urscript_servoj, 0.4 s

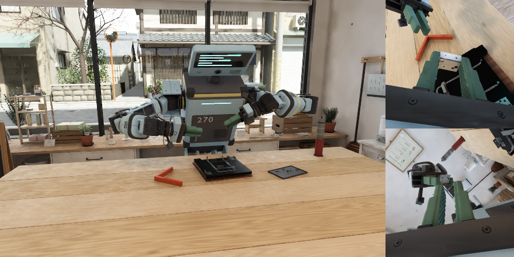R joints 92 59 -60 101 -30 60 -137, 496 -157 951, -10 98 -17, -49 -20 -85, 14. L joints 119 41 -83 111 126 -41 101, 459 -14 973, -10 -89 -45, -76 36 -54, 29. Torso joints 321. Base. Camera 1575 -345 1201, -97 14 -21, 15 99 -1
servoj([1.5981, 1.0240, -1.0470, 1.7544, -0.5153, 1.0537, -2.3988]) # right
rq_move(223) # right
servoj([2.0722, 0.7141, -1.4423, 1.9448, 2.1920, -0.7185, 1.7662]) # left
rq_move(188) # left
set_torso([0.321])
set_base([0.000, 0.000, 0.0000])

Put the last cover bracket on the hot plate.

servoj([1.6003, 1.0228, -1.0469, 1.7515, -0.5158, 1.0558, -2.3972]) # right
servoj([2.0145, 0.6292, -1.4942, 1.8672, 2.3217, -0.5675, 2.0988]) # left
rq_move(254) # left
set_torso([0.320])
